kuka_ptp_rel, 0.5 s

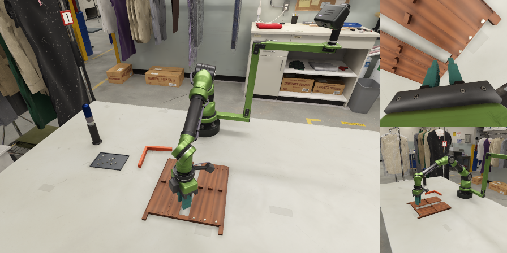R joints -10 48 -11 73 -11 70 26, 533 29 59, 3 -3 -100, 73 69 0, 24. Camera 987 174 691, -80 -21 -56, -24 97 -2

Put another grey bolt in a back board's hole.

PTP_REL {A1 8.36, A2 -3.99, A3 -6.88, A4 8.75, A5 9.86, A6 -1.16, A7 16.04}
